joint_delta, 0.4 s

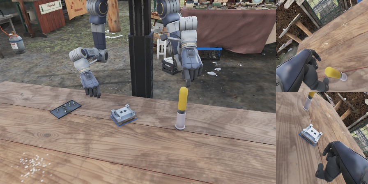R joints 24 8 -27 101 30 -82 -44, 442 -112 89, 1 1 -100, 65 76 1, 16, tips 17 25 106, 17 68 107, 6 44 74, -10 40 66, -21 40 59. L joints 43 34 -25 109 16 -102 7, 486 349 253, 0 0 -100, -96 -27 0, 40, tips 15 -9 116, 15 -84 116, 6 -43 74, -10 -40 66, -22 -40 59. Torso joints 620. Base. Camera 1216 359 662, -81 -24 -54, -26 96 -4

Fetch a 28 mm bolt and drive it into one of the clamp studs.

R565471573525441525570501t500500500i500500500m500500500r500500500l500500500 L500500500500500500500499t500500500i500500501m500500500r500500500l500500499 B500500500
